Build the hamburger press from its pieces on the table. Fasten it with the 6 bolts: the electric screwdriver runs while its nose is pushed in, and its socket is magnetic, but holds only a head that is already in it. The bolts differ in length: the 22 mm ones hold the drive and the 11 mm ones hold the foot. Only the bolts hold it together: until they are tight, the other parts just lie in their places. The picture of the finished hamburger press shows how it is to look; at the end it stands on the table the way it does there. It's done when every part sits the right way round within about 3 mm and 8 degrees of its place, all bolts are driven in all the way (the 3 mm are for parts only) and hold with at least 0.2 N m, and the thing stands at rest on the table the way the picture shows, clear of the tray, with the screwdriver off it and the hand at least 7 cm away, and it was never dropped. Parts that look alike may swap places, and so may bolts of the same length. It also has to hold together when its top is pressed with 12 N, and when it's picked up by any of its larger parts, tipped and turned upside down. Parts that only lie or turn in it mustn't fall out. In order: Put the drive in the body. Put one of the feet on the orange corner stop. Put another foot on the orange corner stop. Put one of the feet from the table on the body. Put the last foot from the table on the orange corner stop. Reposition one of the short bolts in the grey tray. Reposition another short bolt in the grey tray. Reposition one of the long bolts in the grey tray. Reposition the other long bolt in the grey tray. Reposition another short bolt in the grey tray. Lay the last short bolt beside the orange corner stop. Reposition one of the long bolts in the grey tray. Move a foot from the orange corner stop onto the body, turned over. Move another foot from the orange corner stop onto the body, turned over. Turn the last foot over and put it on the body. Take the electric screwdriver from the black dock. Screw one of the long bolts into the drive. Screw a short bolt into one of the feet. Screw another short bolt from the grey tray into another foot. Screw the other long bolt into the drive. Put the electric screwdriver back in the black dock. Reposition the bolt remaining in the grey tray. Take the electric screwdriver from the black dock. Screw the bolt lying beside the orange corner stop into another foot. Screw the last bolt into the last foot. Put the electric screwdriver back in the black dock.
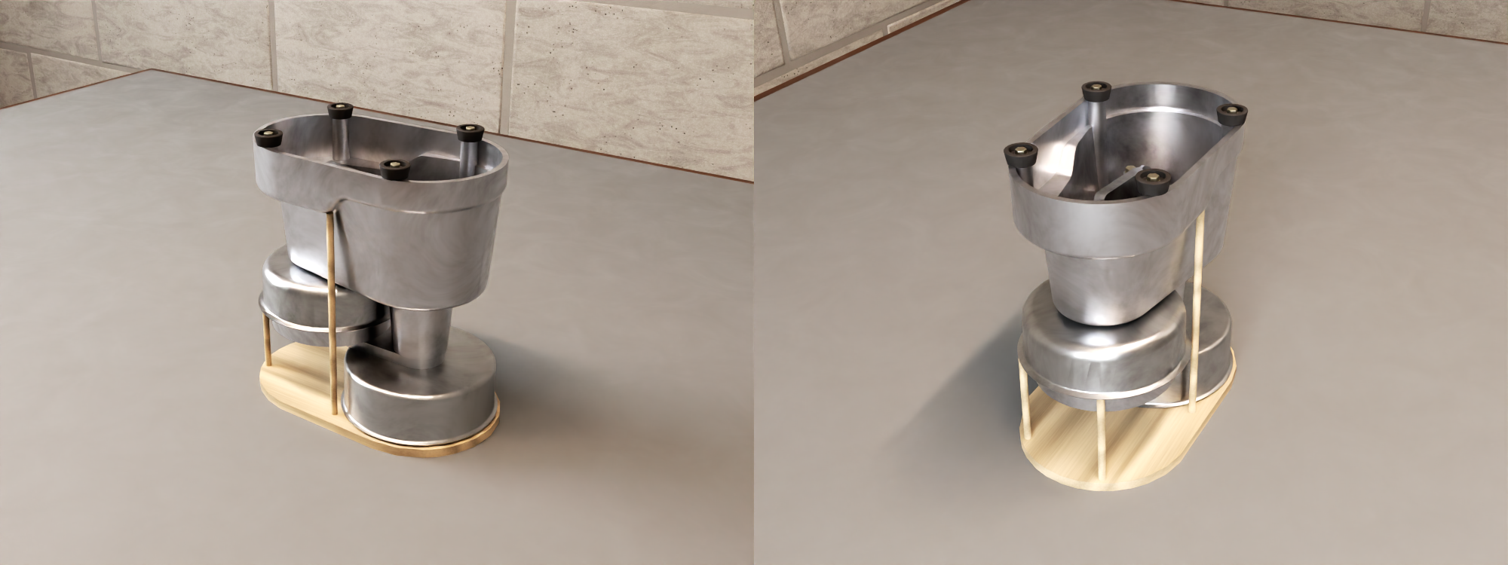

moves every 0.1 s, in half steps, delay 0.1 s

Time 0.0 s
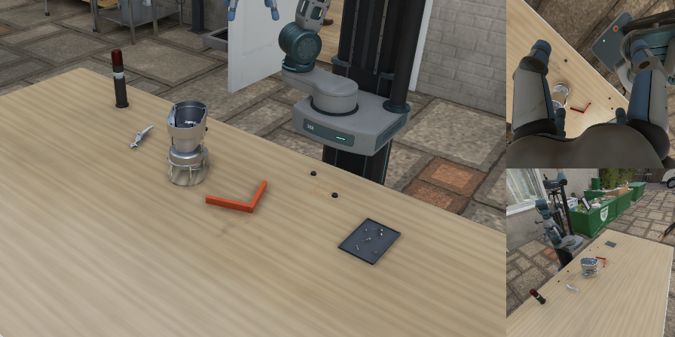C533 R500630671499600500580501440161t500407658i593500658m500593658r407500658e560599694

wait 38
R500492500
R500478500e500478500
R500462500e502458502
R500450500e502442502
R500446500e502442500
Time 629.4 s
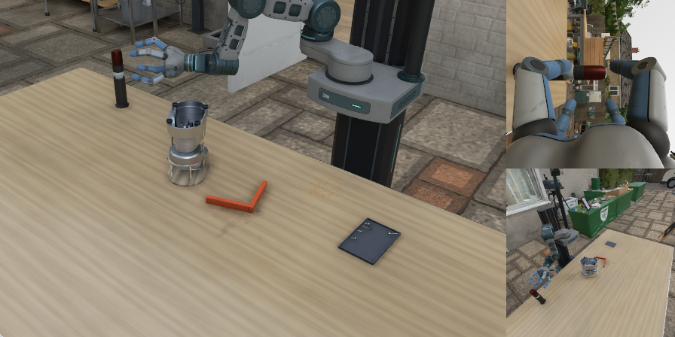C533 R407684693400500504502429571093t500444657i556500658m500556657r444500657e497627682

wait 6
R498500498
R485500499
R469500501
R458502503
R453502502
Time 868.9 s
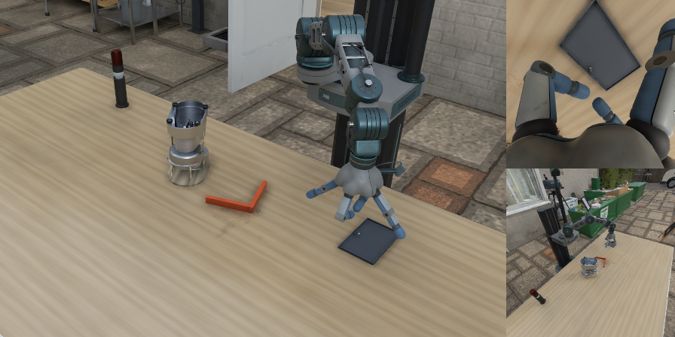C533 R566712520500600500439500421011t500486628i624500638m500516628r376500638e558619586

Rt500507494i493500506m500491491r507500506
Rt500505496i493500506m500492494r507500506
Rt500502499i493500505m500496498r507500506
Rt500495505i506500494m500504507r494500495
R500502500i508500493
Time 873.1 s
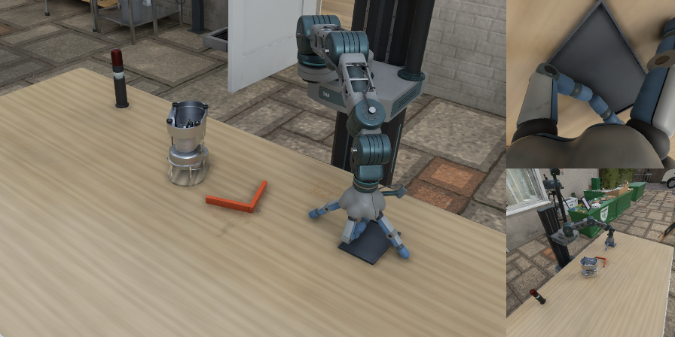C533 R570728521500600500442500419000t500491627i627500636m500510628r373500635e560629583

Rt500496500i497500503
Rr503500503
Ri496500504
Ri495500505r504500504
R498506502r505500505
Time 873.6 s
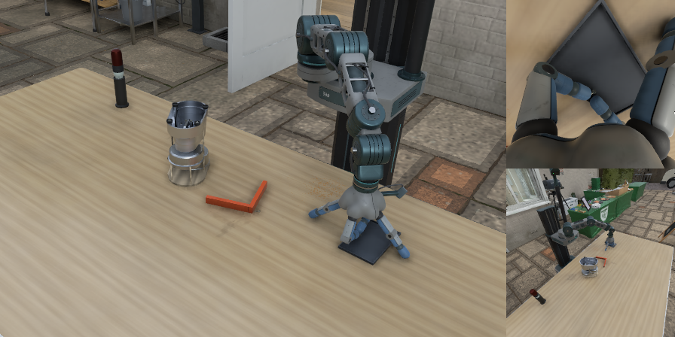C533 R570728521500600500442500419005t500488628i627500635m500512628r373500635e560629583

R498498502r506500506
R498492502i495500505r506500506
R498484502
R500476500i496500503r504500504
R503472497i500500499r500500499
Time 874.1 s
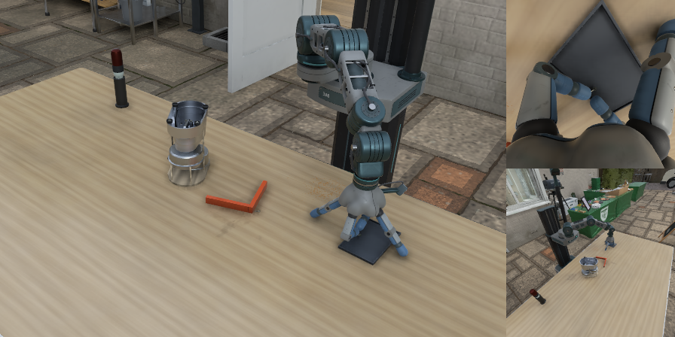C533 R570726521500600500442500419006t500488628i622500640m500512628r378500640e560627584

R505472497i503500498r498500498
R505476495r497500497
R503484495i502500498
hold
hold
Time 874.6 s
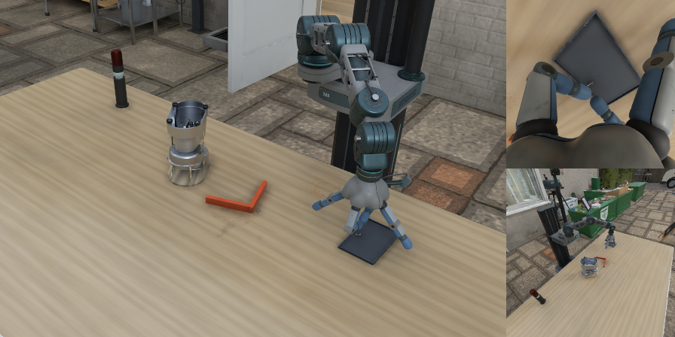C533 R571720520500600500442500419006t500488628i624500638m500512628r376500638e561624584

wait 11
R500502500
R500514500
R500526500
R502528502
R502524502
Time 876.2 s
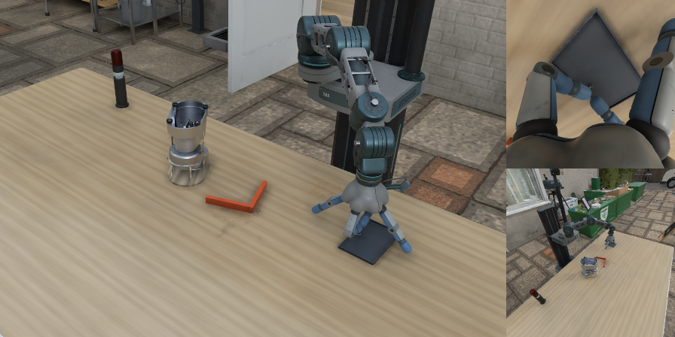C533 R571723520500600501442500419006t500488628i624500638m500512628r376500638e561626583

R500522502e500518500
R500520502
R500518502
R500516502
hold
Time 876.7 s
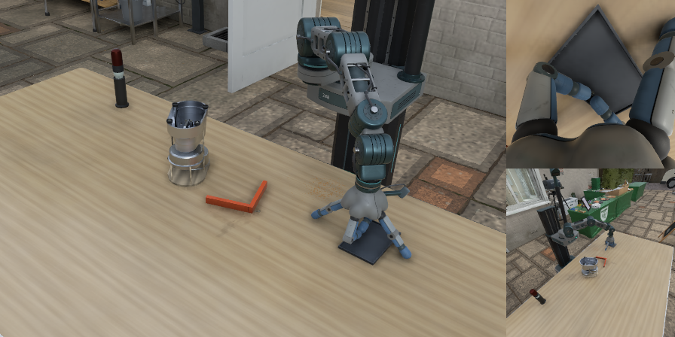C533 R572728520500600500442500419006t500488628i625500637m500512628r374500636e561629583

Rr502500502
Rr503500503
Rr504500504
Ri498500502
Rr505500505
Ri497500502r504500504
Rr505500505
Rr505500505
Rt500505500i497500503m500495500r503500503
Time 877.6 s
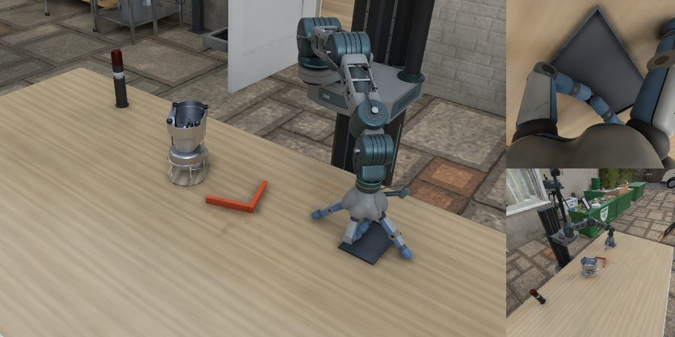C533 R572728520500600500442500419006t500488628i626500636m500512628r374500636e561629583

Ri498500502r502500502
Rt500505500m500495500
Rt500501499m500499499
Ri496500504m500499497r504500504
Rr505500505
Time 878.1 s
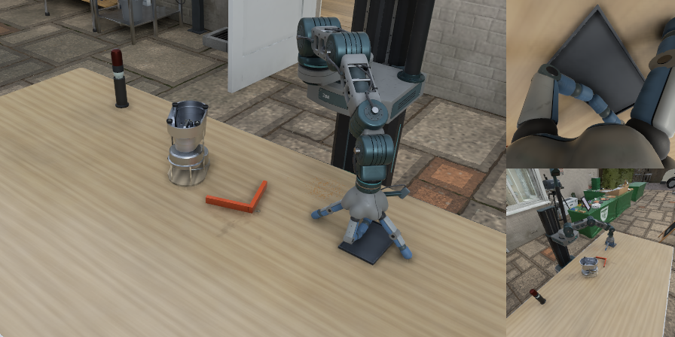C533 R572728520500600500442500419000t500492629i626500636m500509629r374500636e561629583

R500510502i495500505m500498498r506500506
R500506500i494500505
R500500500i494500506r506500506
R500492502i494500506
R500484502i494500505
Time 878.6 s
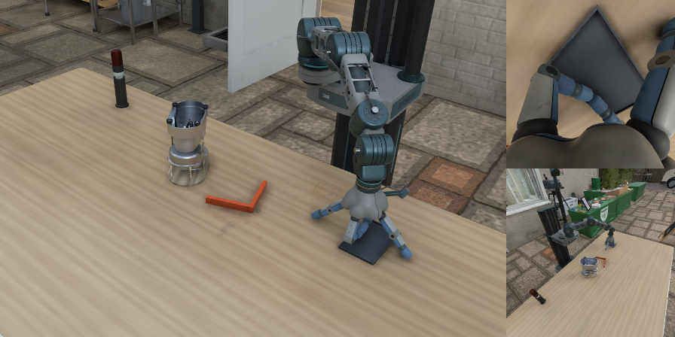C533 R572727520500600500442500419000t500491628i625500637m500509628r375500637e561629583

R500480502i495500505
R500480500i497500503
Ri496500503r501500501
Ri499500501
hold
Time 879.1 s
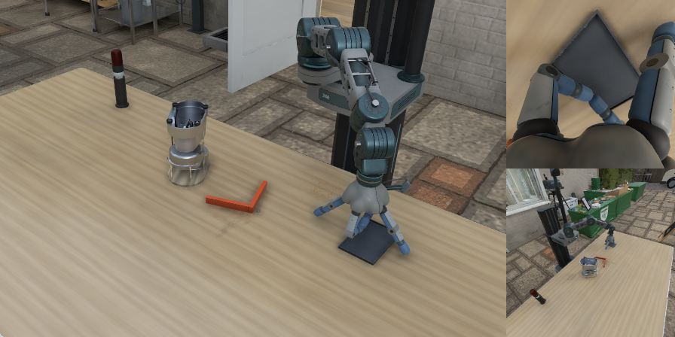C533 R572723520500600500442500419000t500491628i618500643m500509628r380500642e561626584

Ri499500501
Ri500500499
Ri501500499
Ri501500499
Ri498500502
hold
